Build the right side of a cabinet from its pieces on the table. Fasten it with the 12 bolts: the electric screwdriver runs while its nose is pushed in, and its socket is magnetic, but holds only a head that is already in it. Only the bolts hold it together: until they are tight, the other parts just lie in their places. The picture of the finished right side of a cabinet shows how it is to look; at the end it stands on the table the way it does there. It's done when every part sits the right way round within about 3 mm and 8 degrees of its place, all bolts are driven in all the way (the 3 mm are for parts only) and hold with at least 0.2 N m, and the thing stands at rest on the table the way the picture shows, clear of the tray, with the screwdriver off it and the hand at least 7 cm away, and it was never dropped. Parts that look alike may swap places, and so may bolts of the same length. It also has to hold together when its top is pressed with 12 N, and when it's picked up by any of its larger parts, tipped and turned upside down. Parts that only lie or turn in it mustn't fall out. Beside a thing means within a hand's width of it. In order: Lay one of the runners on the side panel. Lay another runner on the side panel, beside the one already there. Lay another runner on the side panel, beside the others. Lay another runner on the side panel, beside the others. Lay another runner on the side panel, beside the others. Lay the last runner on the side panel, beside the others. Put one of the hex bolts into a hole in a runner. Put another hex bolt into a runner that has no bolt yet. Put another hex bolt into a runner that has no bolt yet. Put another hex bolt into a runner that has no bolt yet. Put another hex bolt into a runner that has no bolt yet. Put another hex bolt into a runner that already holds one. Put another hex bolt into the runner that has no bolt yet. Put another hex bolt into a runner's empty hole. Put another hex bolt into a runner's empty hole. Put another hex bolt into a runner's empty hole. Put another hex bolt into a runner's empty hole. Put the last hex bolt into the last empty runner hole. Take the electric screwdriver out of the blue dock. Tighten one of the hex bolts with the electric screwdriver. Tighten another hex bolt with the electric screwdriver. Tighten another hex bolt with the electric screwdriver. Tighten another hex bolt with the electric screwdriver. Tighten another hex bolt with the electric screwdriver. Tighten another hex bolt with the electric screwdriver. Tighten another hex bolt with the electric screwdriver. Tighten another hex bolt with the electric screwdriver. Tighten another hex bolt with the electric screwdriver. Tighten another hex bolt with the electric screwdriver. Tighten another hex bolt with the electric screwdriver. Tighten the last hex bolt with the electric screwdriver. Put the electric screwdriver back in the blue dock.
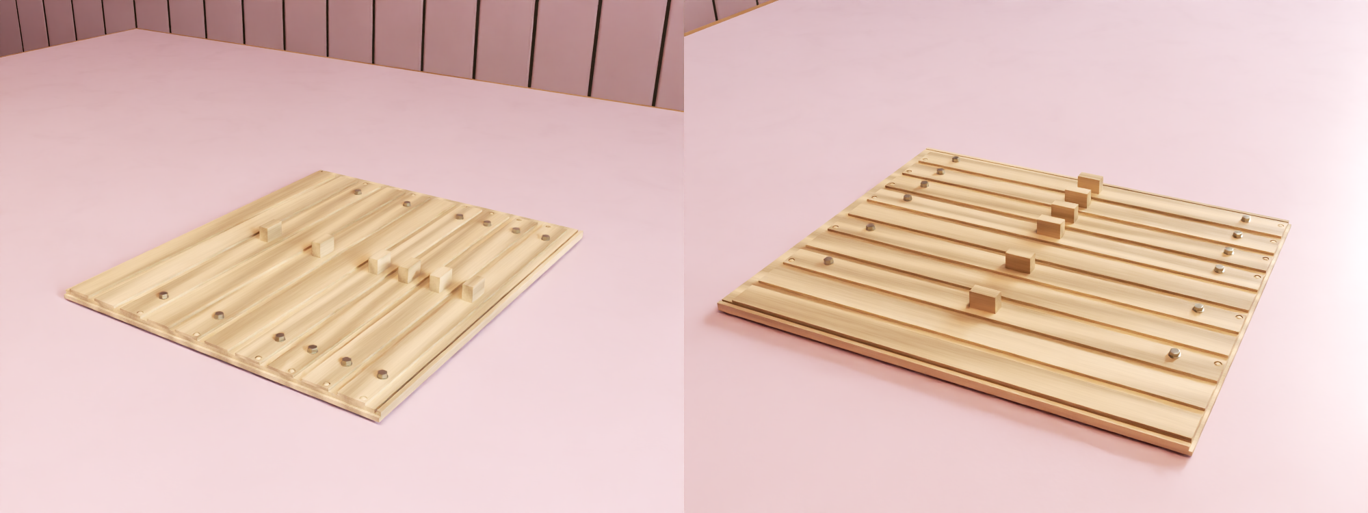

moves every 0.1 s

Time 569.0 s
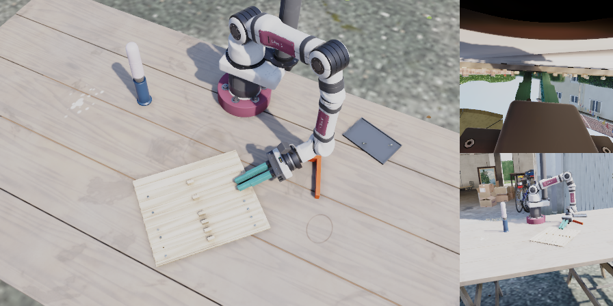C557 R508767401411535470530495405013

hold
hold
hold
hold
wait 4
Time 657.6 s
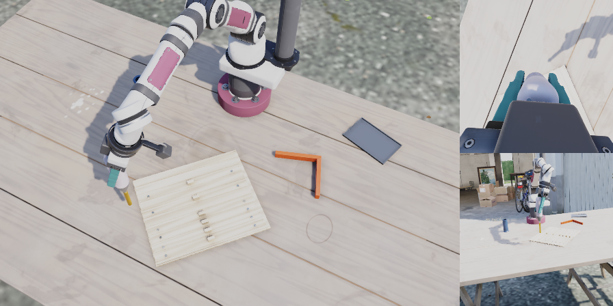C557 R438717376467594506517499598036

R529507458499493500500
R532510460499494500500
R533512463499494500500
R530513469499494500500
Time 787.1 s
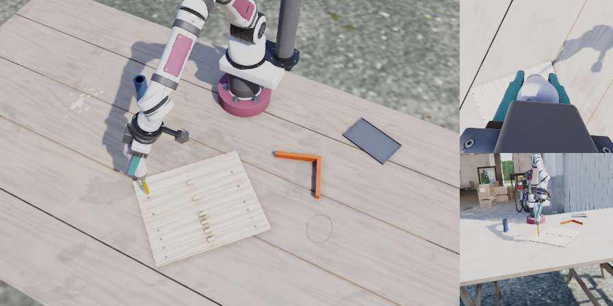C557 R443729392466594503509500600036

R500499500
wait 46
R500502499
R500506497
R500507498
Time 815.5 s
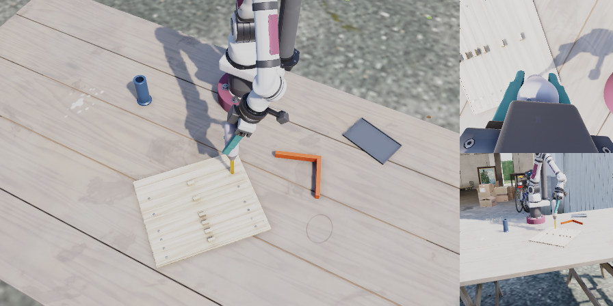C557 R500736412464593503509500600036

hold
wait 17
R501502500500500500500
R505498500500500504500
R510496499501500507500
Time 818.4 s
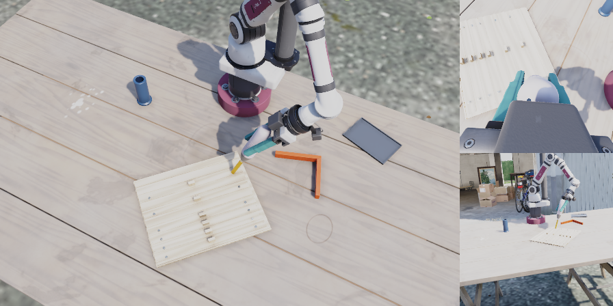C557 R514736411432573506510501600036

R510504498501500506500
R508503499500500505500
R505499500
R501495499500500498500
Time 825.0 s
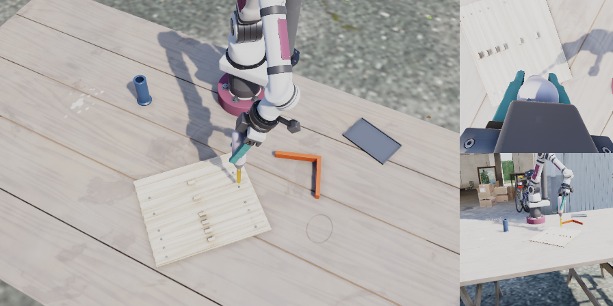C557 R505729401462593504510500599036

R501503499
R501506498
R501506498
R501506499
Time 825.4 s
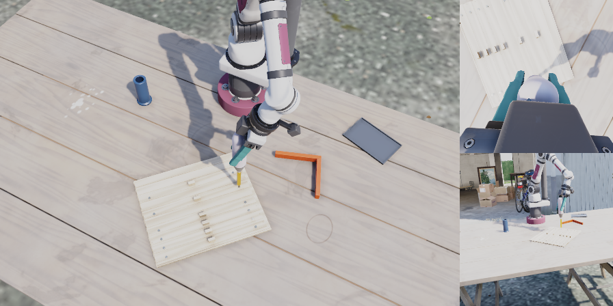C557 R505732400462593504510500599036

R500504500
R500503500
R501502499
R501501499
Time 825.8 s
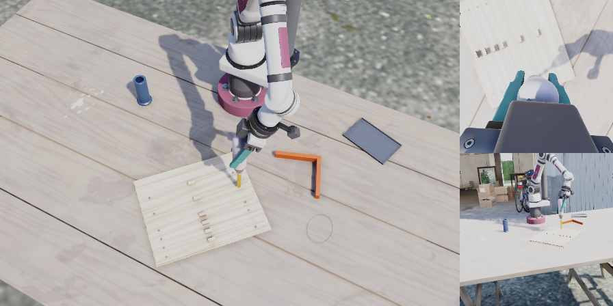C557 R505734400462593504510500599036

R500501500
R500501500
R500502500
R500503500
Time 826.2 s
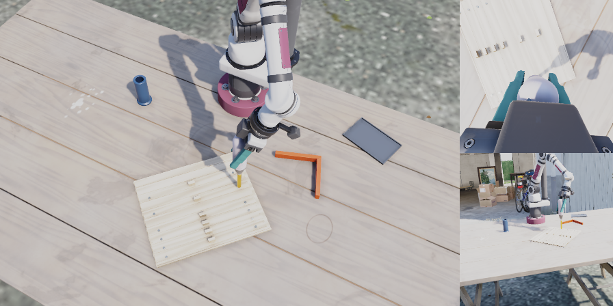C557 R505734400462593504510500599036

R500503500
R500503500
R499504500
R500505500
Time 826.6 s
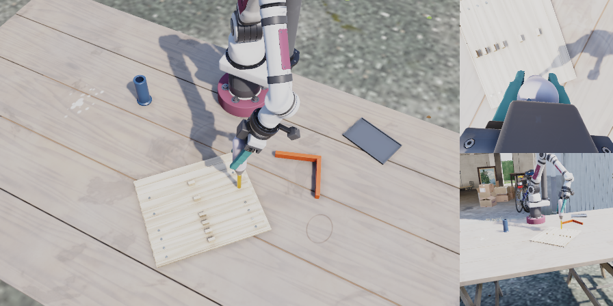C557 R505735400463593504510500599036

hold
hold
hold
hold
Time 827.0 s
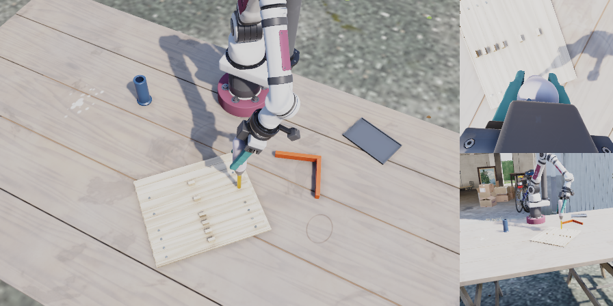C557 R505735400462592504510500599036

hold
R500503500
hold
R500503500
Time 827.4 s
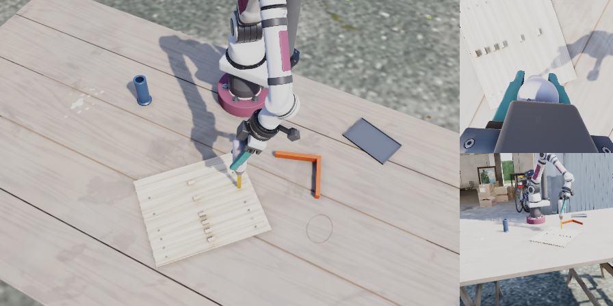C557 R505735400462592504510500599036

hold
hold
R500503501
hold
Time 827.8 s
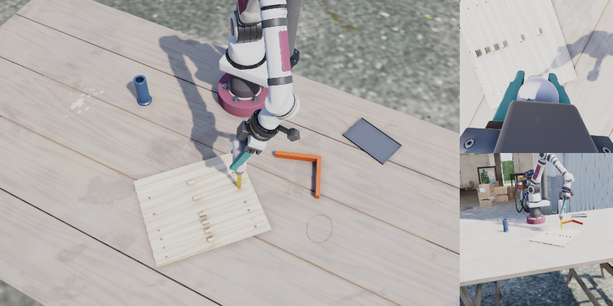C557 R505736400462592504510500599036

hold
R500503500
hold
hold
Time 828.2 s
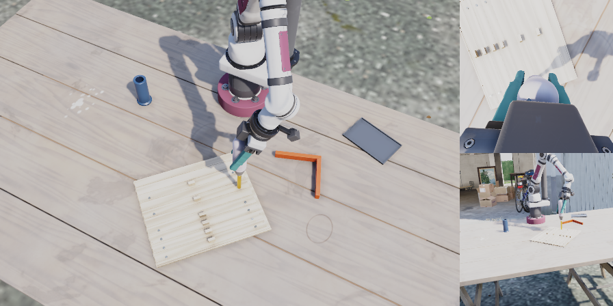C557 R505736400462592504510500599036

hold
R500503500
hold
hold
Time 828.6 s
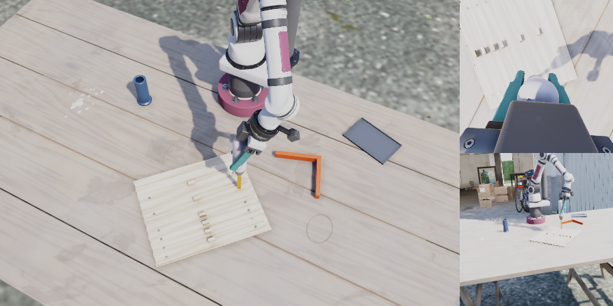C557 R505736400462592504510500599036

hold
R500503501
hold
R500503500
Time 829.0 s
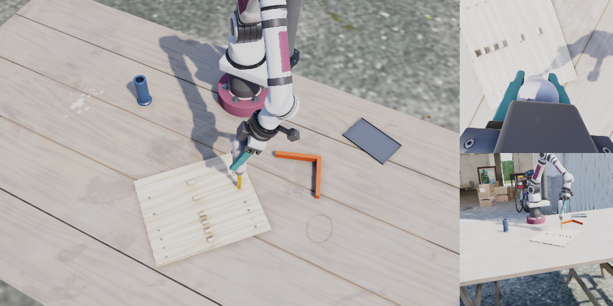C557 R505736400462592504510500599036

hold
hold
hold
hold
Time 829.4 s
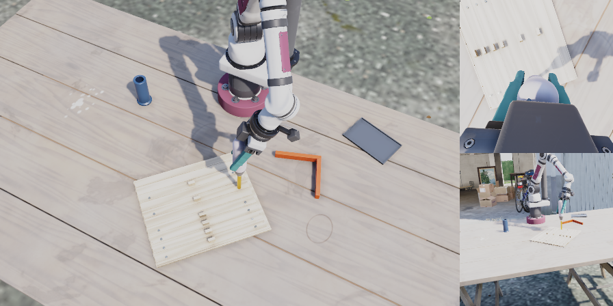C557 R505736400462592504510500600036

hold
hold
hold
hold
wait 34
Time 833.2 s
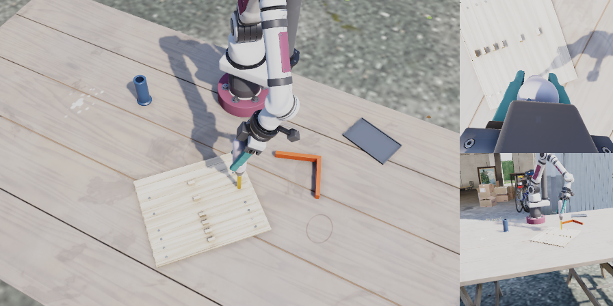C557 R505736400462592504510500599036

hold
hold
hold
hold
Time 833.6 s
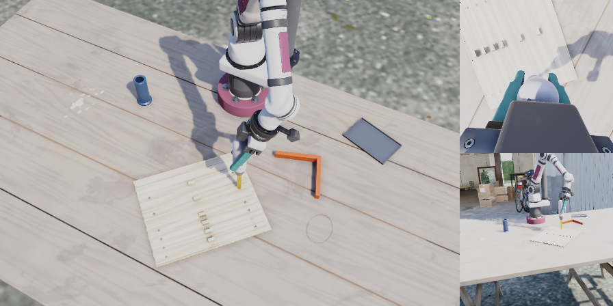C557 R505736400462592504510500599036

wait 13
R501501500500500501500
R506497499501500504500
R510496499501500507500
R512498499500500509500
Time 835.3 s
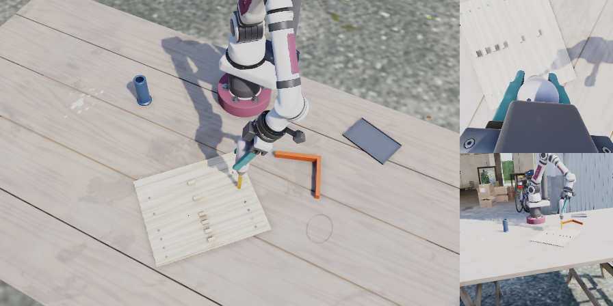C557 R507735400455589505510500599036

R513499498501500509500
R514500498501500509500
R515500499501500510500
R515501498501500510500
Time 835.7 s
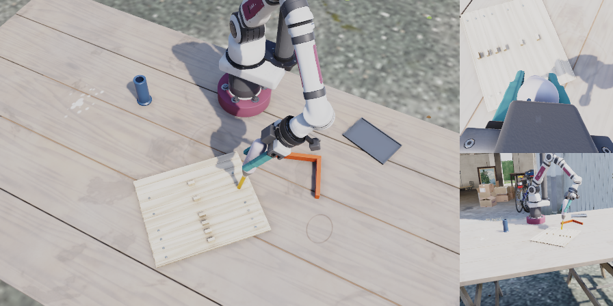C557 R513735399441580506510500599036

R515502498501500510500
R513502499501500509500
R512502499501500508500
R511503499501500507500
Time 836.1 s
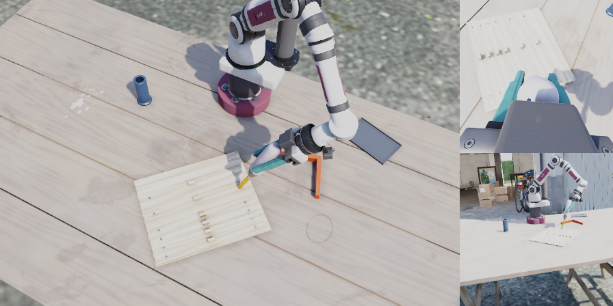C557 R519736398428569508510500599036

R509502500500500505500
R505498501499501502500
R500494499499502497500
R494489496499501492500
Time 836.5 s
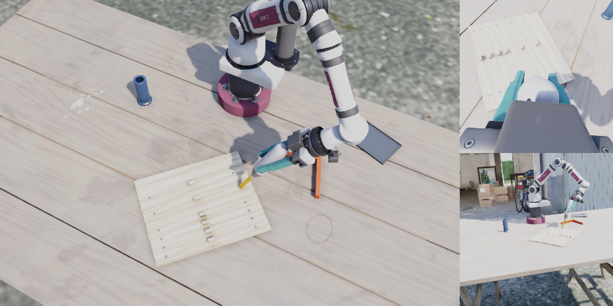C557 R522736398425565508511501599036

R489487492499500488500
R485486487498500483500
R483487484498500481500
R481491483498500481500
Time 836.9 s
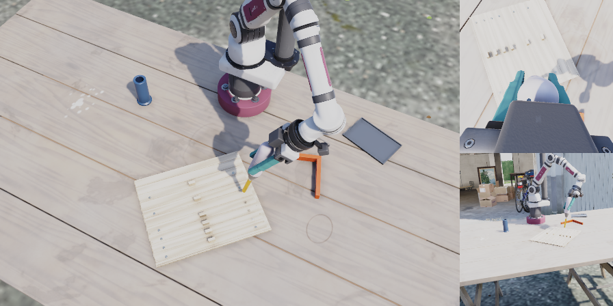C557 R515730393445583507512500599036

R482495486497500483500
R487498492498500489500
R493499497499500495500
R497499499499500498500
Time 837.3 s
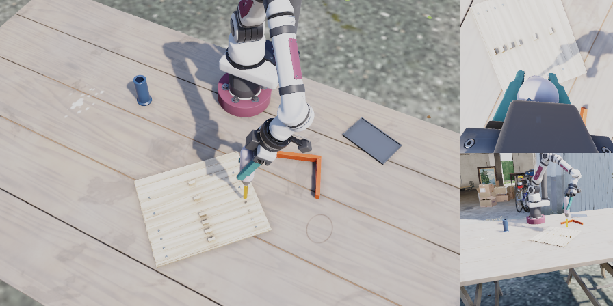C557 R509729389460592505513500599036

hold
hold
hold
hold
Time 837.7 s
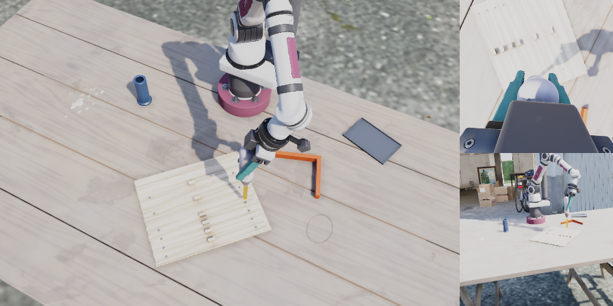C557 R509729389461592504513501599036

hold
hold
hold
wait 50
R501502499
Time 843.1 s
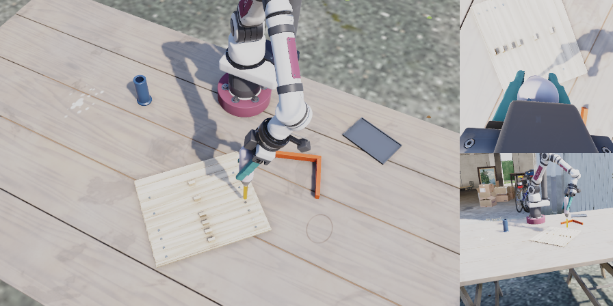C557 R509729389461592504513501599036

R502505497
R502506497
R501505498
R500504500
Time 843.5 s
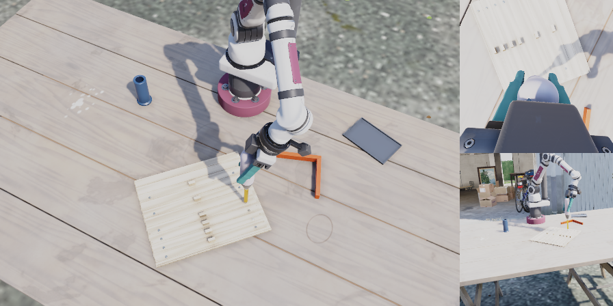C557 R509732388461592505513500599036

R500503500
R500502500
R500502500
hold
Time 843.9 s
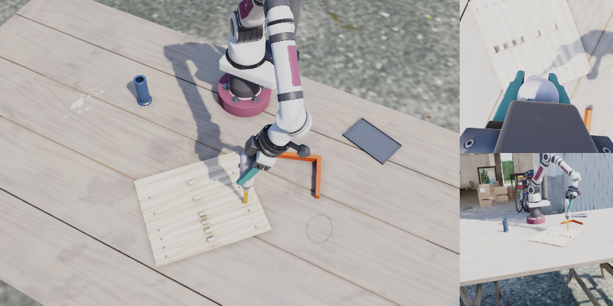C557 R509733388461592504513501599036

R501501500
hold
R501502500
R500501500
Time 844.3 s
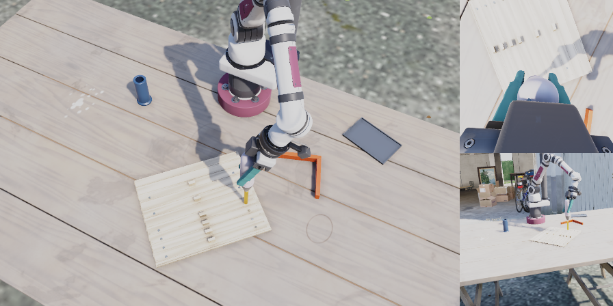C557 R509734388461592504513501599036

R500502500
R500504500
R500504500
R500504500
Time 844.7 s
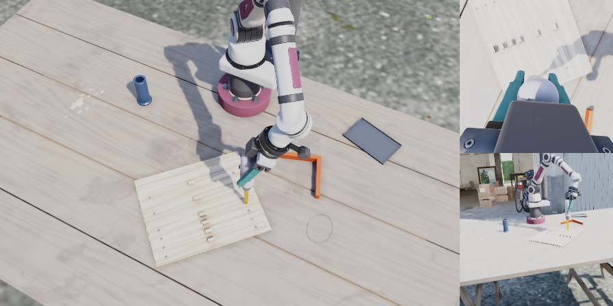C557 R509735388461592505513500599036

hold
hold
hold
hold
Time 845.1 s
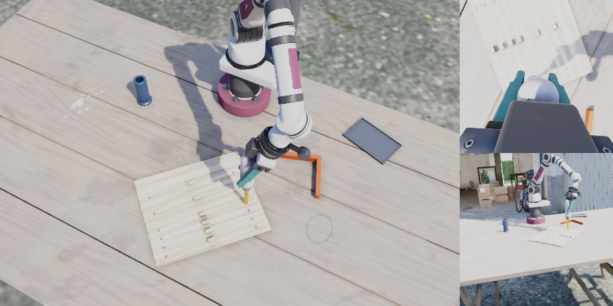C557 R509735388461592505513500599036

R500503500
hold
hold
R500503500
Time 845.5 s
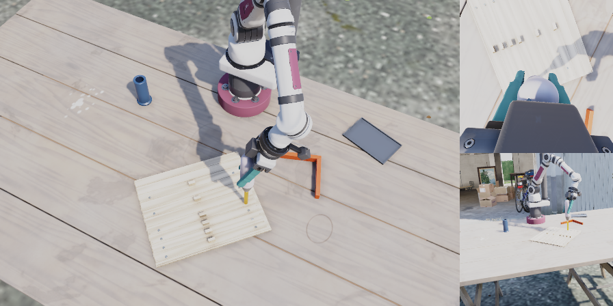C557 R509735388461592505513500599036

hold
hold
hold
R500503500
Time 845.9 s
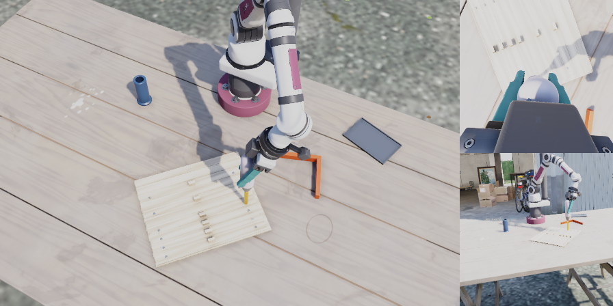C557 R509735388461592505513500599036

hold
hold
hold
R500503501
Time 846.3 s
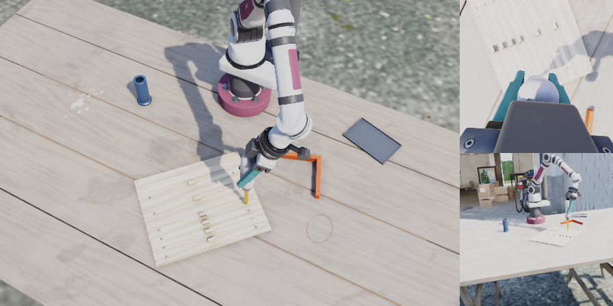C557 R509736388461592505513500599036

hold
R500503500
hold
hold
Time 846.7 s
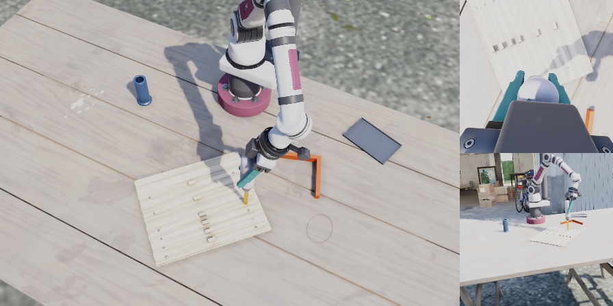C557 R509736388461592505513500599036

hold
R500503500
hold
hold
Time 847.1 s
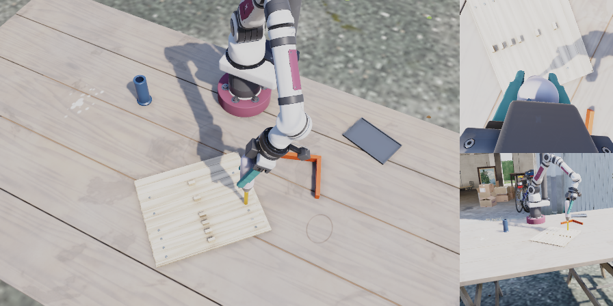C557 R509736388461592505513500599036

hold
hold
R499503501
hold
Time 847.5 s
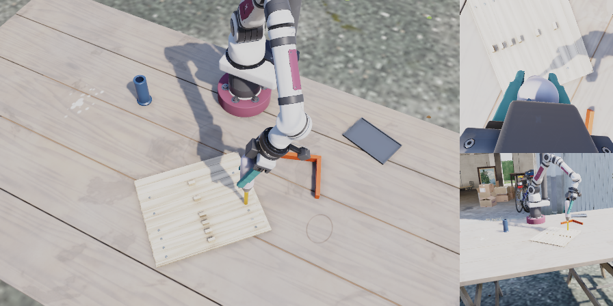C557 R509736388461592504512501599036

hold
hold
hold
hold
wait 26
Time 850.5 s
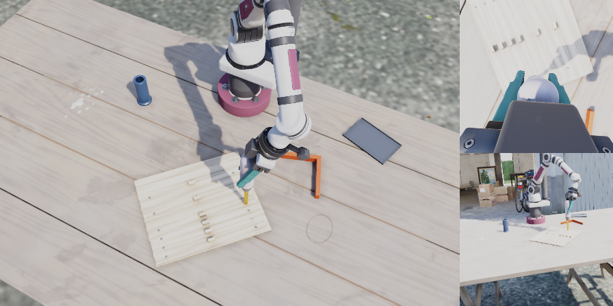C557 R509736388461592504512501599036

hold
hold
hold
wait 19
R496501501500500497500
